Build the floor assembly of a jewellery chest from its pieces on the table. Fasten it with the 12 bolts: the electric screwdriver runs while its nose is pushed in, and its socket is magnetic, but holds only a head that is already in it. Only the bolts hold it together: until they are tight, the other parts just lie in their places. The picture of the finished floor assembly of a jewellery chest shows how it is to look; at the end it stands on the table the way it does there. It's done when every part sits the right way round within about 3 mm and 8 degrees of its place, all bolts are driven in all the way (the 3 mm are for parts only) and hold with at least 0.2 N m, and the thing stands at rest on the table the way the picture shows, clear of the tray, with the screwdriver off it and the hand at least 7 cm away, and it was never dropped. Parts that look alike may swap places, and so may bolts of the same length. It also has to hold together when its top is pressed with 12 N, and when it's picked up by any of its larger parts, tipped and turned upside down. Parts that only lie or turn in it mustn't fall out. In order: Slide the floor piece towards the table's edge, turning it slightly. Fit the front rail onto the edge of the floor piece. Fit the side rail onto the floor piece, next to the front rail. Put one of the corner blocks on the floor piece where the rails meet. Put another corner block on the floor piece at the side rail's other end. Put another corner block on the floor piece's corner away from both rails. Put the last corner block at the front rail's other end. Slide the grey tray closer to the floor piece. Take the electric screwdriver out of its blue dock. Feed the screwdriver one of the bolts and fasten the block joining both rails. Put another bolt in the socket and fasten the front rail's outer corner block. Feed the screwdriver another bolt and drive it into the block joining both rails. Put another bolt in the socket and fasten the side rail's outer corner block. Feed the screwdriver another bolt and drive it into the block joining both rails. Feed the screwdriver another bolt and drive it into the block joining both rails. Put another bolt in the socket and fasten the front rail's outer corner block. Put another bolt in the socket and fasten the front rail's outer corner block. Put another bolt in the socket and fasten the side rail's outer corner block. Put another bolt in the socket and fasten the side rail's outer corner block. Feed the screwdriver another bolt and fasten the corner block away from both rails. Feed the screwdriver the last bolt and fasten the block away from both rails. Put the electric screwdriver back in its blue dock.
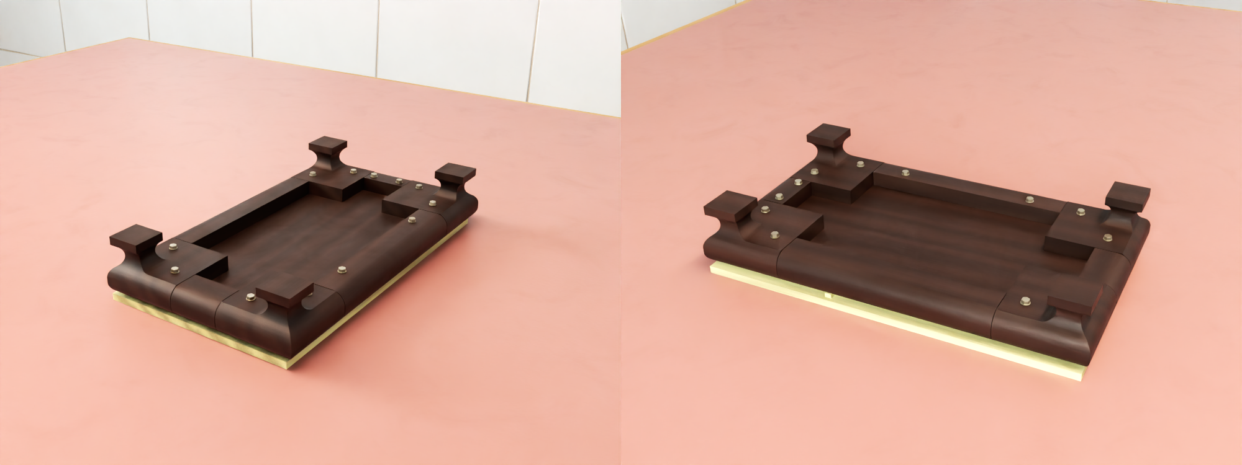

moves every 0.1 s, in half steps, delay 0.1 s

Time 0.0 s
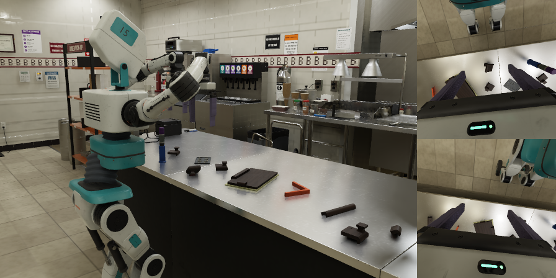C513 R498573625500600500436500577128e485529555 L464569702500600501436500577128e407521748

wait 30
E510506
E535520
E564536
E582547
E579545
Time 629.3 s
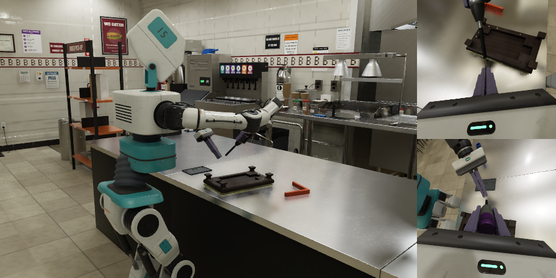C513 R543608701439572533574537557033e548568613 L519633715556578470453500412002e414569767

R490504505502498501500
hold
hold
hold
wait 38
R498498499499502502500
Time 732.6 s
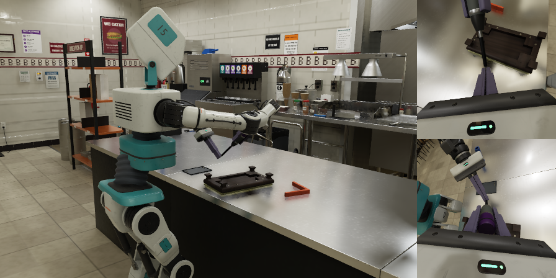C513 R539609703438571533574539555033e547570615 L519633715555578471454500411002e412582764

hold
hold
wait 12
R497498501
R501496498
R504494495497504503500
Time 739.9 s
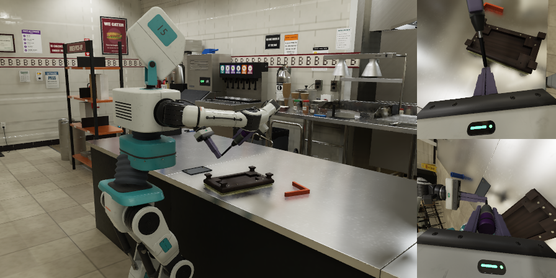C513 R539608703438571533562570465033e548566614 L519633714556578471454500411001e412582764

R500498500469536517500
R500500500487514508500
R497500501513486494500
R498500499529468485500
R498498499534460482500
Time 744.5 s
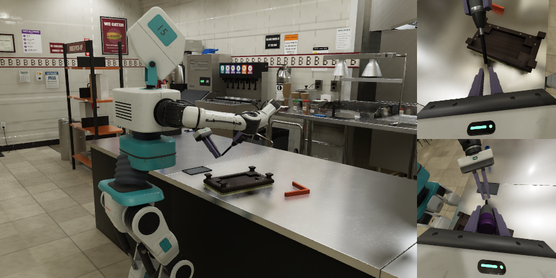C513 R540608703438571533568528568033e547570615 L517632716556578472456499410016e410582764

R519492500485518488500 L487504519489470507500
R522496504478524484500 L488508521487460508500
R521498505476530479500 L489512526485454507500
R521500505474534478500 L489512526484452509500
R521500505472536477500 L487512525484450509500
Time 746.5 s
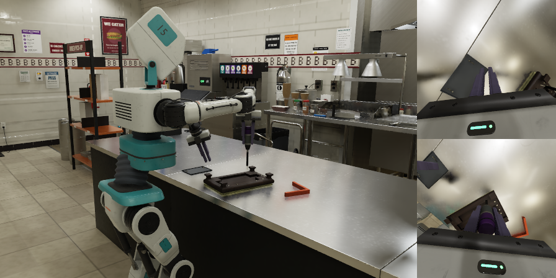C513 R555612705499600501599501486033e541551632 L502645741534593514594467490012e410594759

L484512520484450509500
L485514518484452509500
L484514520484452509500
L485514518487454508500
L488518515489464507500
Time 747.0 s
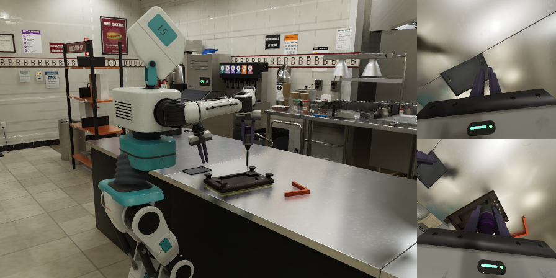C513 R555612705500600500599500486033e540551632 L498649746519598511590478539012e414596757

L490524509492472506500
L494524506494482504500
L499518504497492501500
L499510502
hold
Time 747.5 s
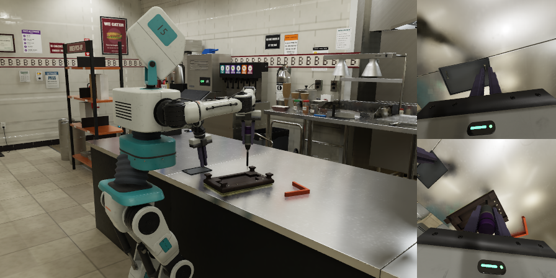C513 R555612705500600500599500486033e541551632 L496654748513599509581484556012e415598755

L500500500500500500500
hold
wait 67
R500502500 L500504500500498500500
R501508498 L500508500
R501512498 L500510500
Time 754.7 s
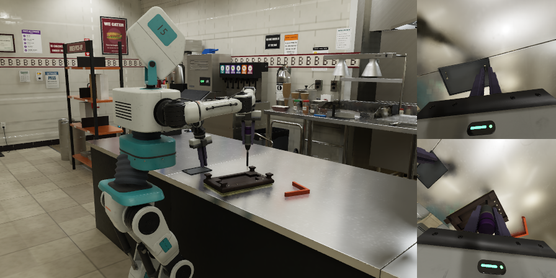C513 R555613705500600500599500486033e541551632 L496655748513599509581484557012e415598755

R501512498 L500508500
R500510500 L497508501
R500508500 L497508501
R498508499 L500506500
R498506499 L501502498500500500496
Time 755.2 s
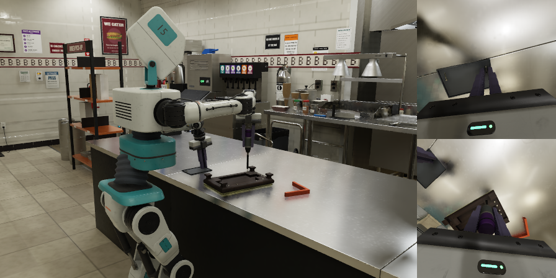C513 R555616705500600500599500486033e541553632 L496657748513599509581484557012e414599755

R500504500 L501502498
hold
R500500500
hold
hold
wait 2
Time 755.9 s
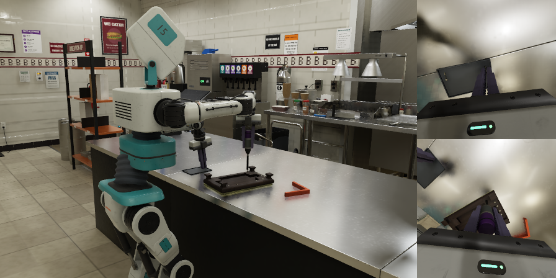C513 R555617705500600500599500486033e541554632 L496658748513599508581484557005e414599755

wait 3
L500500500501498498500
L500502500500498500500
L499502497497498501500
L499502497494498506500
L499504497489498513500
L499504497488500515500
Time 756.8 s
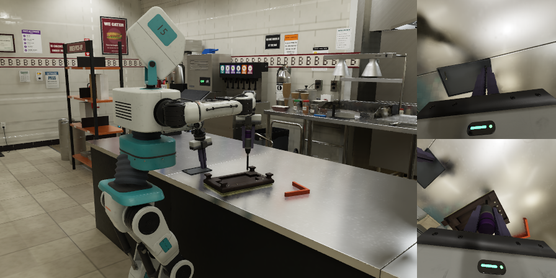C513 R555617705500600500599500486033e541553632 L496658748511599507580487558005e415599754

L498504499491500514500
L498504499495500509500
hold
L498502499499500502500
L498502499500500500495
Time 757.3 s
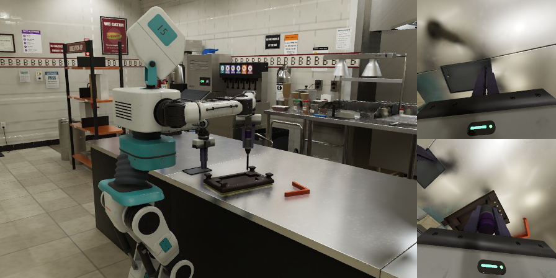C513 R556617705500600500599500486033e541553632 L496658748501600500581499559005e421598753

L500502500500500500500
hold
hold
hold
hold
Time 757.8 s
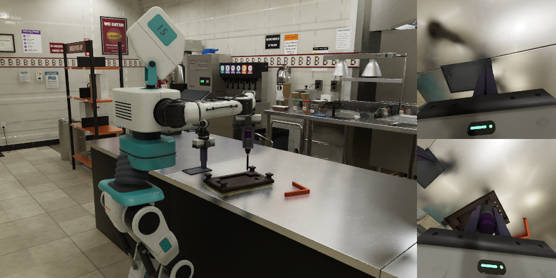C513 R555617705500600500599500486033e541553632 L496658747501600499581500559002e421598753

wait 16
R500500500 L500494500
R498502499 L500484500501504498500
R498504499 L502474501504510499500
R500504500 L503472497506516500500
R500506500 L505478491508524501500
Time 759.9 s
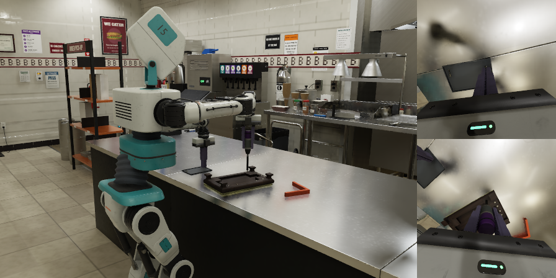C513 R555618705500600500599500486033e541554631 L496655747501600501583499556002e422597754

R500508500 L508484490512530502500
R500510500 L508486488515534501500
R501512498 L511488487513538500500
R501514498 L510492489513538500500
R501514498 L510494489515538501500
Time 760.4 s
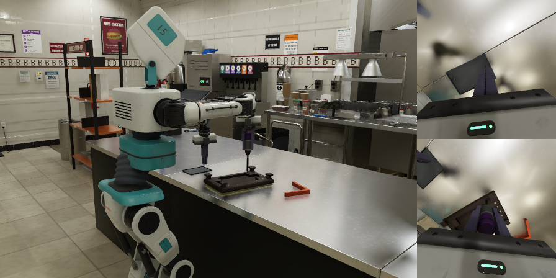C513 R555620705500600500599500486033e541555631 L498650745502599511595494529002e425594754

L510492489515538501500
L512490489515538501500
R500512500 L512490489513538500500
L513490488513538500500
L513490488515538501500
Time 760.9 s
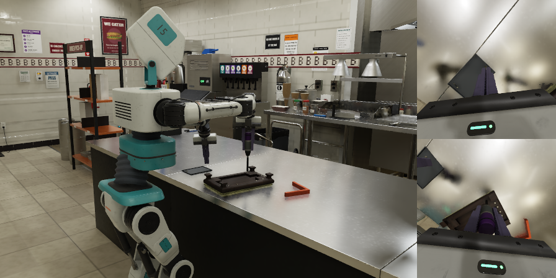C513 R555620705500600500599500486033e541555632 L501648741508597523599493492002e427592755

L511490487515538501500
R498512499 L513490488513538498500
L513490488513538500500
L513492488515538501500
L514492486515538501500
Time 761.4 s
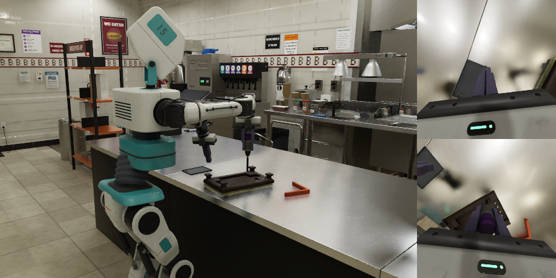C513 R555620705500600500599500486033e541555632 L504645738518593531590497456002e428589756

L514490486515538501500
L512490485513538500500
R500512500 L512490485513538500500
L514492486513538500500
L514492486515538501500
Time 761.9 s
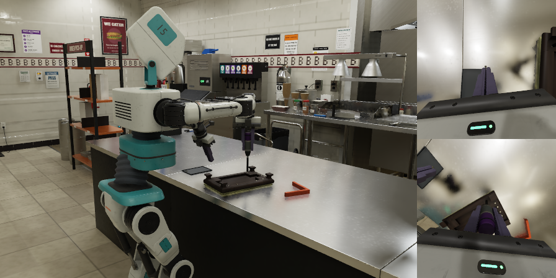C513 R555621705500600500599500486033e541555632 L507642734530589535568506427002e429586757

R501512498 L514490484515538501500
L514490484513538498500e499482508
L512490483513538500500
R500510500 L512490483515538501500
L514490484515538501500
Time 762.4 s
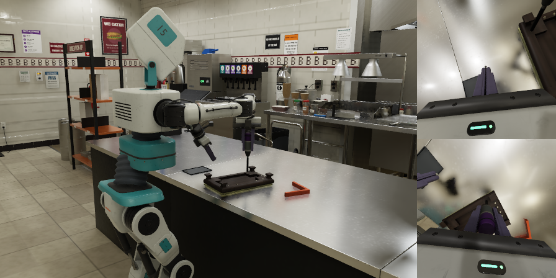C513 R555621705500600500599500486033e541556632 L511640730543584534538517409002e428582759

L512492483513538500500
L510492482513538500500
L510492482515538501500
R500512500 L512490483515538501500
L513490481513538500500
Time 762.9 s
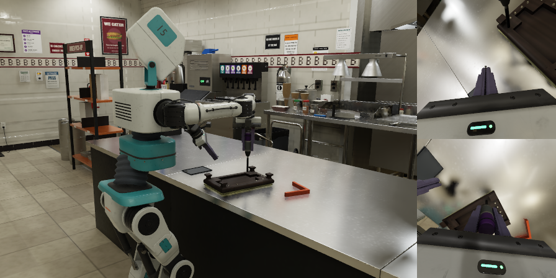C513 R555621705500600500599500486033e541556632 L514637725554580527503531405002e426579761

L511490481513538500500e493478508
Re501498496 L511490481515538501500
R501512498 L511492481515538501500
L510492482513534500500
L510494484511532500500
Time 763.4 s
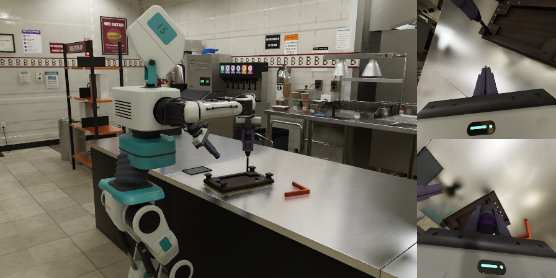C513 R555621705500600500599500486033e541555632 L517634719562577517469544415002e425572762

L508494488508526501500
L505496491506520500500
L504498495504512499500
hold
hold
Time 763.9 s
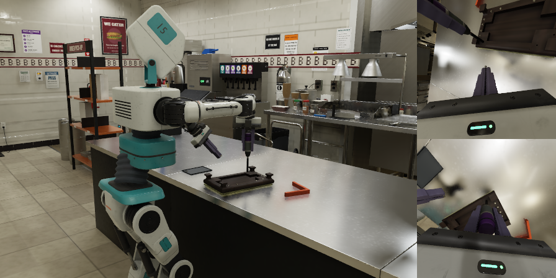C513 R555621705500600500599500486033e541555631 L519632716565576509452550428002e423570764

L500500500
hold
hold
hold
R499512497
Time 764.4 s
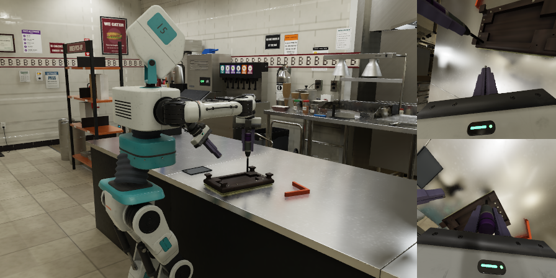C513 R555621705500600500599500486033e541555631 L519632716565576509452550428002e423570764

hold
hold
R500512500
hold
hold
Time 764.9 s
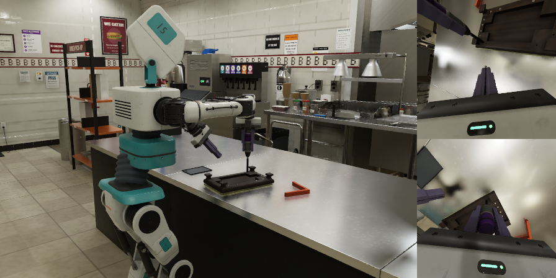C513 R555622705500600500599500486033e541555631 L519632716565576509452550428002e423570764

hold
hold
hold
hold
hold
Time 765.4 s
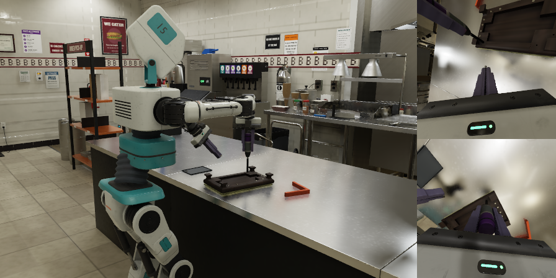C513 R555622705500600500599500487033e541555632 L519632716565576509452550428002e423570764

hold
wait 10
R500508500
R500506500500498500500
R501502498
R501496498500498500500
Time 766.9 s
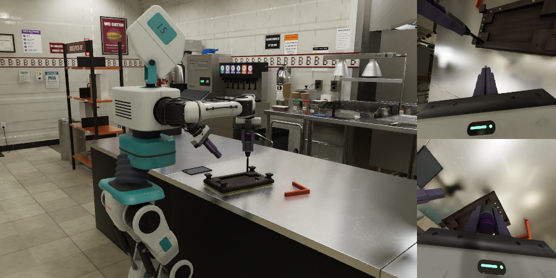C513 R555621705500600500599500487033e541555632 L519632716565576509452550428002e423570764

R500490500499498502500
R498482499
R496468499502498501500
R497464497506496500500
R494470492513492505500
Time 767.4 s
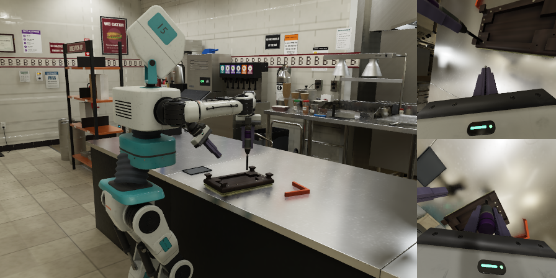C513 R555617705499600501599501489033e541553631 L519632716565576509452550428002e423570764

R491478488523488508500
R484486484530482511500
R480496478538478513500
R477502475541476516500
R477502475543474517500
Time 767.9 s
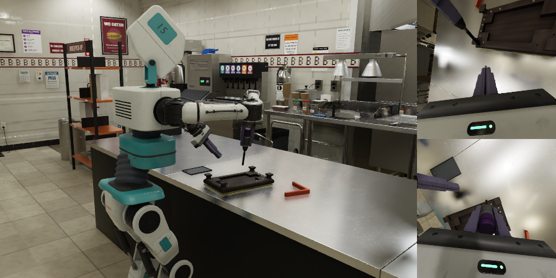C513 R551613701489596527599510506033e549556612 L519632716565576509452550428002e423570764

R477500475543472515500
R475498474543474515500
R476498472543474515500
R476500472543474515500
R476500472542474515500
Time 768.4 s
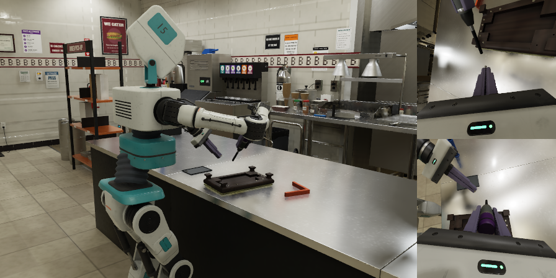C513 R545613694465574558592515536033e549570585 L519632716565576509452550428002e423570764

R476502477538478513500
R479504486530482511500
R480506495523486506500
R482508502514492503500
R488506504506496502500
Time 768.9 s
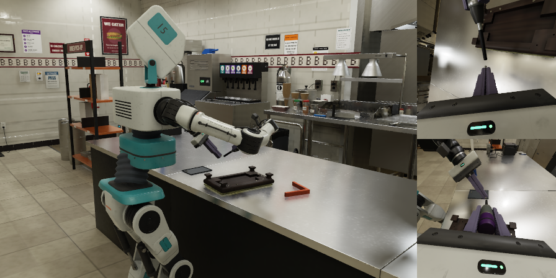C513 R539615690448551569583510555033e544580574 L519632716565576509452550428002e423570764

hold
R500500500
hold
hold
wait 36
R500498500499502502500
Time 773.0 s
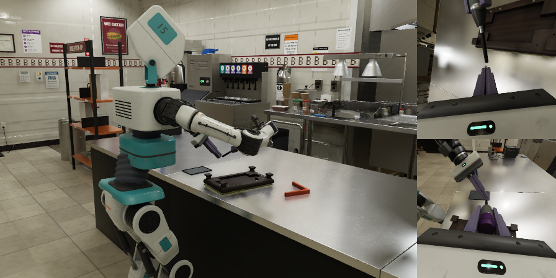C513 R538615690447550569582510556033e543582575 L519632716565576509452550428002e423570764

R497496503492508512500
R493492508483516524500
R494492511475526536500
R495496507468532542500 L500498500
R497500503465534545500
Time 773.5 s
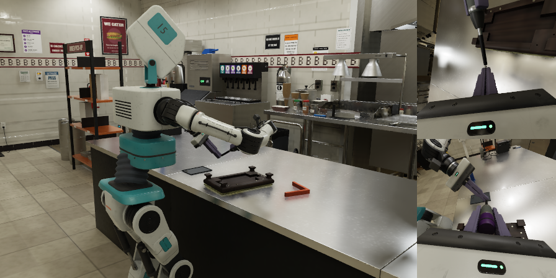C513 R537614692447549569585535540033e544581575 L519632716565576509452550428002e423570764

R497500501464534547500
R499500502464534547500e504484499
R499500502464534547500
R500500500467534546500
R500500500468532542500
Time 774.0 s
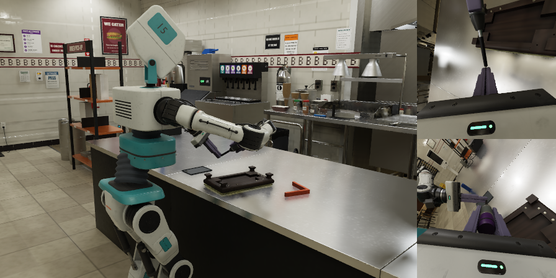C513 R536615692448550569565576495033e545577575 L519632716565576509452550428002e423569764

R499500502472528537500
R497500501476522532500
R497500501492506510500
R497500501513486481500
R497500501526474467500
